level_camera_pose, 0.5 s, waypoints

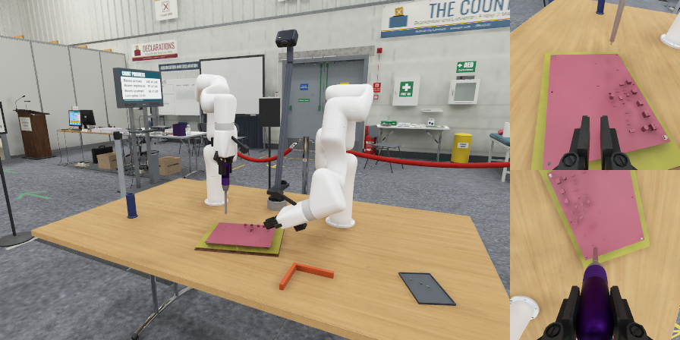R -121 266 1179, -1 100 -1, -52 -1 -86, 31. L 57 451 1059, -80 45 40, 39 -12 91, 11. Camera 547, 0 23 97, 100 1 0
R470566545499600499448499414031 L514613515420545540539488591011

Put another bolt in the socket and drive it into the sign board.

R461577556502600500448501414000 L540609500434566537514463592011
